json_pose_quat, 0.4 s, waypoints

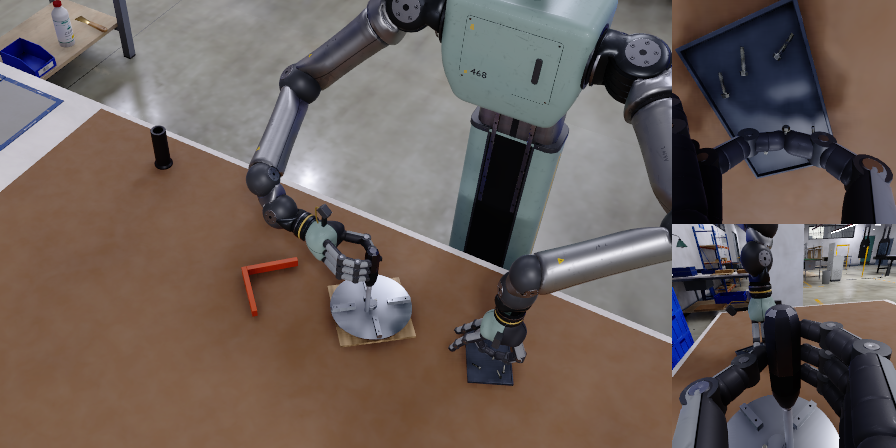R 484 -115 182, 11 99 -4, 99 -11 3, 23, tips 0 -21 145, 23 20 146, 0 20 146, -23 19 147. L 457 180 21, 0 -4 -100, -1 100 -4, 0, tips 0 9 128, 23 -91 139, 0 -6 130, -23 -85 141. Base. Camera 1499 332 1477, -61 -32 -73, -48 88 2
{"right": {"position": [0.484, -0.115, 0.182], "rotation": [0.452, -0.530, -0.489, -0.525], "gripper": 0.023, "thumb": [0.000, -0.021, 0.145], "index": [0.023, 0.020, 0.146], "middle": [0.000, 0.020, 0.146], "ring": [-0.023, 0.019, 0.147]}, "left": {"position": [0.457, 0.180, 0.021], "rotation": [0.001, -0.005, 1.000, -0.019], "gripper": 0.000, "thumb": [0.000, 0.009, 0.128], "index": [0.023, -0.091, 0.139], "middle": [0.000, -0.006, 0.130], "ring": [-0.023, -0.085, 0.141]}, "base": [0.000, 0.000, 0.000]}

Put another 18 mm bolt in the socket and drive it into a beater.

{"right": {"position": [0.484, -0.116, 0.177], "rotation": [0.452, -0.533, -0.488, -0.523], "gripper": 0.008, "thumb": [0.000, 0.005, 0.133], "index": [0.023, 0.004, 0.140], "middle": [0.000, 0.005, 0.141], "ring": [-0.023, 0.003, 0.142]}, "left": {"position": [0.458, 0.181, 0.023], "rotation": [0.000, -0.005, 1.000, -0.019], "thumb": [0.000, 0.008, 0.127], "index": [0.023, -0.092, 0.138], "middle": [0.000, -0.003, 0.128], "ring": [-0.023, -0.084, 0.142]}}
